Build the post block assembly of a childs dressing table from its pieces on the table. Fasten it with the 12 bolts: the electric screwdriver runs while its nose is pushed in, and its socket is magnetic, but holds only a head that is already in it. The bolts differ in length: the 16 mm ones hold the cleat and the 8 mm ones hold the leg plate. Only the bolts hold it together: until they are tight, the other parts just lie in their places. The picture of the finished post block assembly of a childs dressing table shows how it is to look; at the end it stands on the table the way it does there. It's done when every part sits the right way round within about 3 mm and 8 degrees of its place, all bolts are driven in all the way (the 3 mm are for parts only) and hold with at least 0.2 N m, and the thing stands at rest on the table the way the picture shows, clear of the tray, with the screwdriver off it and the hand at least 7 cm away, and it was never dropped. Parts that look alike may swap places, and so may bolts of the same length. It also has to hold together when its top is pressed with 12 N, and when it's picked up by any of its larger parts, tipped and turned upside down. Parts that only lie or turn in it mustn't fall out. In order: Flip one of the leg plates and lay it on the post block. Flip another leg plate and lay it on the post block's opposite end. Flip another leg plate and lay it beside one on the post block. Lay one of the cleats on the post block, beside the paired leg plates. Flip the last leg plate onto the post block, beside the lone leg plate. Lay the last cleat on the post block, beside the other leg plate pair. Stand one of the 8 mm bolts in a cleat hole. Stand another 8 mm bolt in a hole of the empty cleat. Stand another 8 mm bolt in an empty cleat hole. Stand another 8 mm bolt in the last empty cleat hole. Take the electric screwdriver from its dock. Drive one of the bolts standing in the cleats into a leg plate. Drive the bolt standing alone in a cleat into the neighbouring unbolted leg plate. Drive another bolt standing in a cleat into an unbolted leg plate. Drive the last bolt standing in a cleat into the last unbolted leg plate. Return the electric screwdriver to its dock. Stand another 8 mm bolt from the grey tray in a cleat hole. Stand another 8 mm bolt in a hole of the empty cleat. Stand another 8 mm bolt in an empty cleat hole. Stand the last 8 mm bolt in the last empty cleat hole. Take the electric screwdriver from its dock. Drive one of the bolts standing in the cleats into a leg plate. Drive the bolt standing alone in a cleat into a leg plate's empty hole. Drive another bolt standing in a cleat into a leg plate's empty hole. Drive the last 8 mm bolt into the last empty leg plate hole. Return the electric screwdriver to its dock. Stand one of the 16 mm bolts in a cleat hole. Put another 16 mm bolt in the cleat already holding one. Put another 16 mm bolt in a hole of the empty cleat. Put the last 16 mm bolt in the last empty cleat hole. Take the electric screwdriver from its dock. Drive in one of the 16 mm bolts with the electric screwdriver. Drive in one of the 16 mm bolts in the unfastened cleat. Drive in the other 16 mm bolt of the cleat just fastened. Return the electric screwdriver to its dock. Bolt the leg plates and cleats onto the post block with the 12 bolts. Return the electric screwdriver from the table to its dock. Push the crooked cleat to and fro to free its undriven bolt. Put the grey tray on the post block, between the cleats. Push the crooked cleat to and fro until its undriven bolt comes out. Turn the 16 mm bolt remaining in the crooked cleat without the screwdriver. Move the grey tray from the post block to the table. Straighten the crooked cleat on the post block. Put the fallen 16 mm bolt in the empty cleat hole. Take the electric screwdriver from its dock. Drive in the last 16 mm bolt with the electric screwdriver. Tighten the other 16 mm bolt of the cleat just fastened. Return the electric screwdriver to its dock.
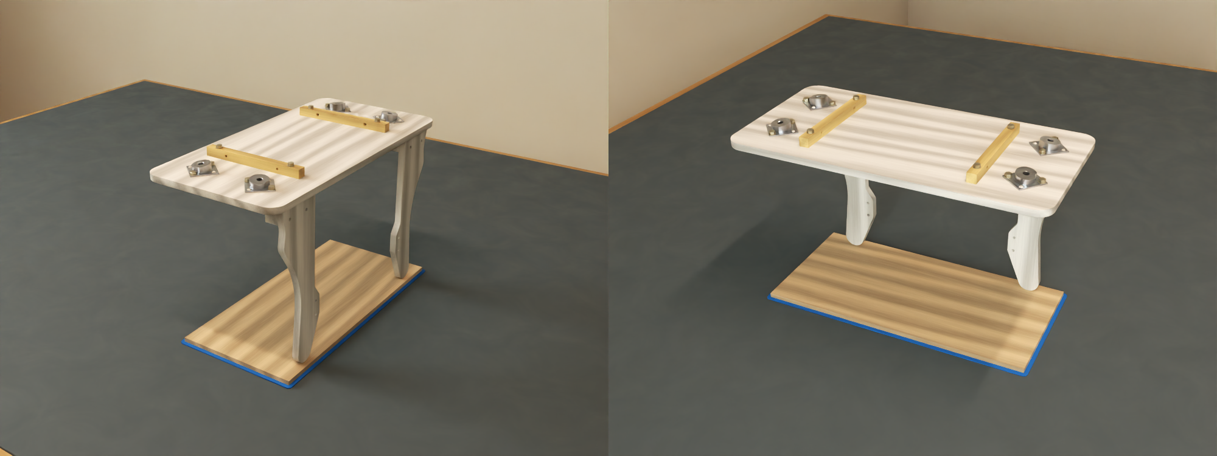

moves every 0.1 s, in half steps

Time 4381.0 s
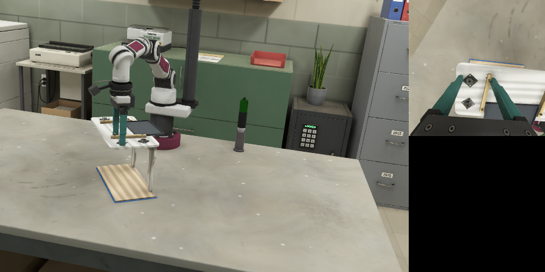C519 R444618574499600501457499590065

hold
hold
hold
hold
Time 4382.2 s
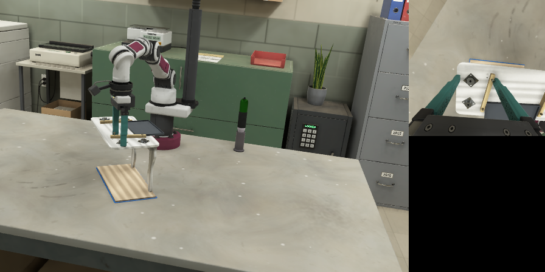C519 R444618574500600501457499590079

R500486500
R500478500
R500476500500500500507
R501480502500518500500
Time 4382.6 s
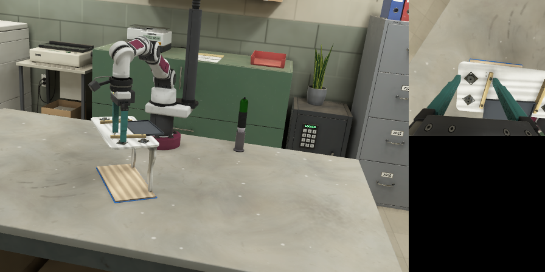C519 R444614574499600501456499590076

R500490500500560500500
R500498500501594502484
R499500498500610500500
R500500500500612500500
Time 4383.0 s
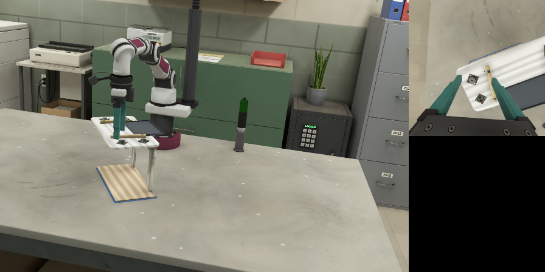C519 R444612574499600501513500599063

R500500500500612500500
R506500511500598500500
R519500538500564500500
R529500566502536499500
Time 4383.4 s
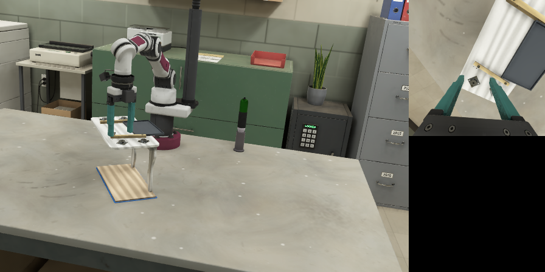C519 R445613577499600500571500570060

R535502581502524499500
R534502587502522499500
R532500586502522499500
R532498586503522500500
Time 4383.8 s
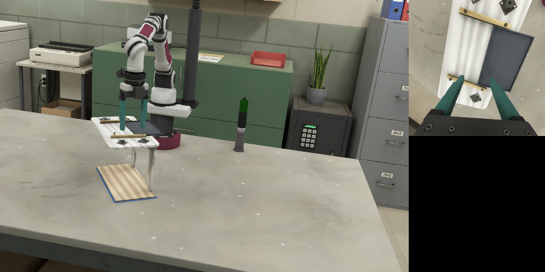C519 R452613595500600500582500557060

R532498586503522500500
R527498580503520500500
R517500550
hold
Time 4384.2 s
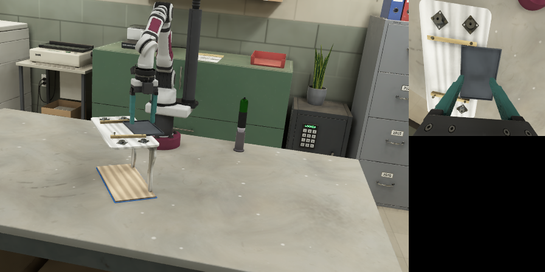C519 R457613610499600499589501545060

R501508502
R500516500502500499500
R500518500
R500516500
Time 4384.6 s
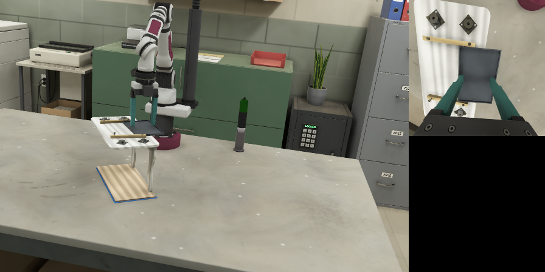C519 R457615610500600500589500545060

R500512500
R500508500
R500504500
hold
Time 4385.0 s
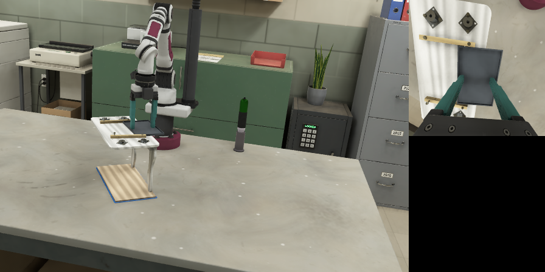C519 R457617610500600501589500546060

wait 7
R503500500
R503500500500500500520
hold
hold
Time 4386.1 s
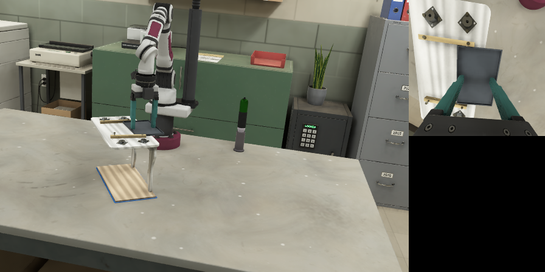C519 R457617610500600501589500546066

hold
hold
hold
hold
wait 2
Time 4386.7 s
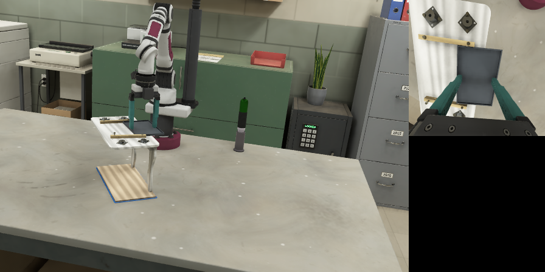C519 R457617610500600501589500546070

hold
hold
hold
hold
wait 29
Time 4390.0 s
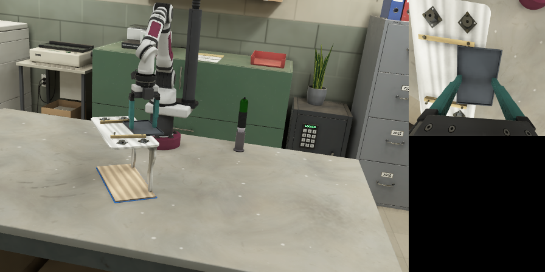C519 R457617610500600501589500546070

hold
hold
hold
hold
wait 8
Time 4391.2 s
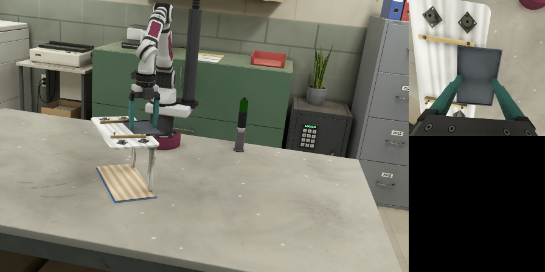C519 R457617610500600501589500546070

hold
hold
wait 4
R499500498500496500500
R496500498500492500500
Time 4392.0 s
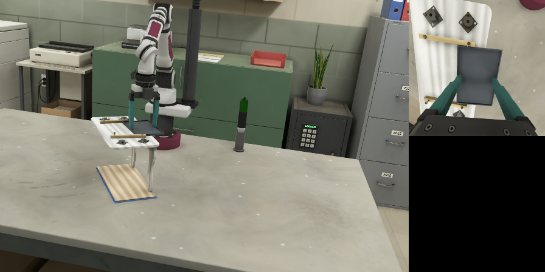C519 R457617610500600500588500547070

R495500496500490500500
R493500498500490500500
R494500499500492500500
R494500499500492500500
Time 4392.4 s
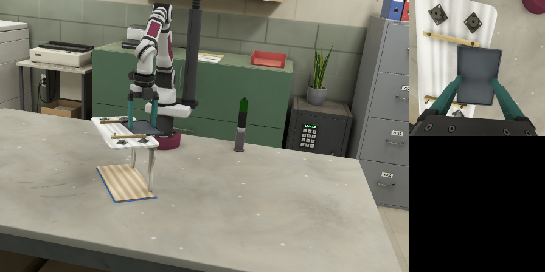C519 R456617610500600501586500551070

hold
hold
hold
hold
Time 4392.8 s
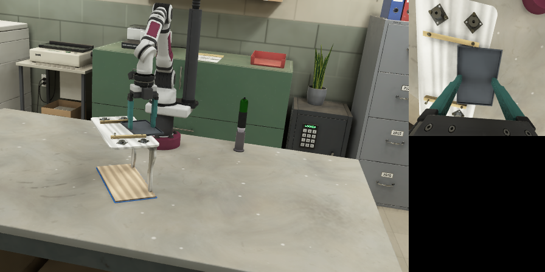C519 R456617610500600501586500551070

hold
hold
hold
hold
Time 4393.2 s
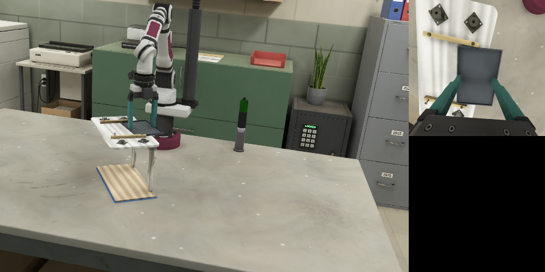C519 R456617610500600500586500551070

hold
hold
hold
hold
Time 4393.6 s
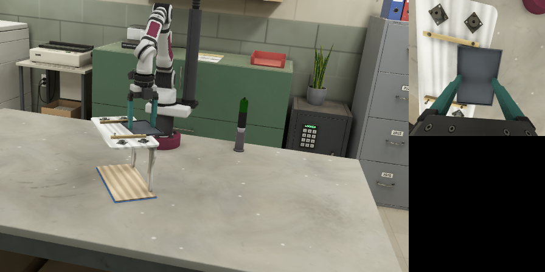C519 R456617610500600500586500551070

R497500500500494500489
hold
hold
hold
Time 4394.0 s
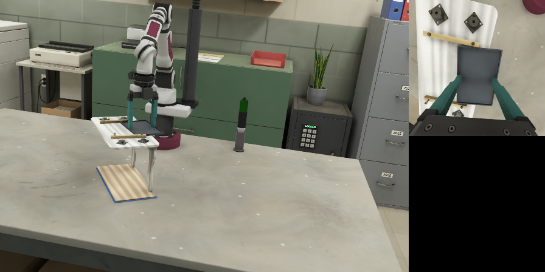C519 R456617610500600500586500551070

hold
hold
hold
R500494500
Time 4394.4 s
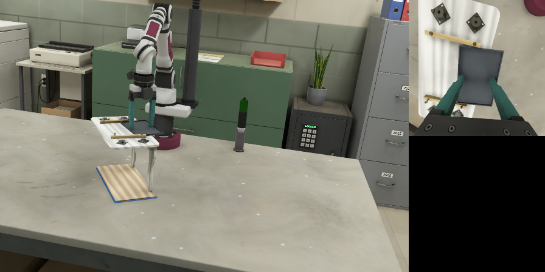C519 R456617610500600501585500553059

R498486501
R498480501
R498478501
R500482500500472500500
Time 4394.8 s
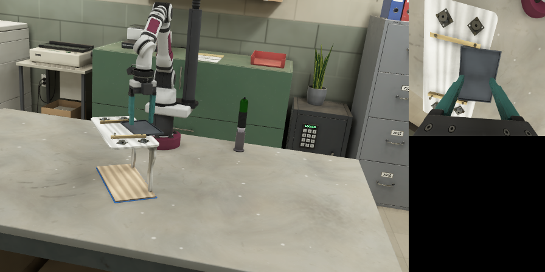C519 R456613610500600500583500555059

R500492500500428500460
R500498500500398500460
R499500498500388500460
R499500498500388500460
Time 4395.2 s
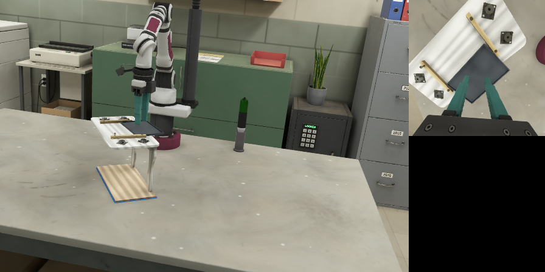C519 R456612610500600501536499593035

R500500500498388501465
R493500480498408501500
R479498448500440500500
R468500427500464500500
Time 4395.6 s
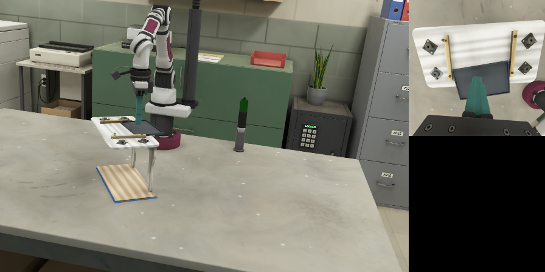C519 R453612603500600501470499595000

R463502420500472500500
R463502420498474501500
R465500419498472501500
R466500418497472500500
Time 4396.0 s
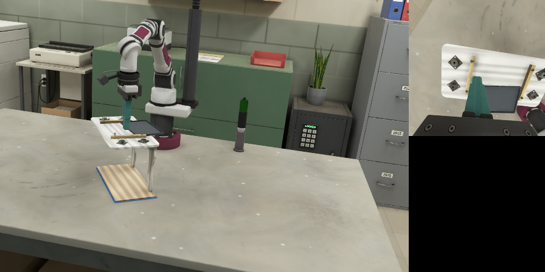C519 R446612586499600502451498587000

R466500418497472500500
R475500439497480500500
R486502471
R496506491
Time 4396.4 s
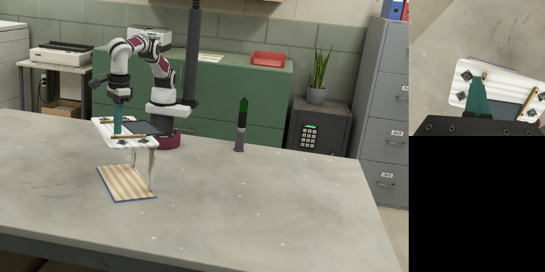C519 R442612576500600502441499581000

R499514496
R500518497498500501500
R500518500
R498512501
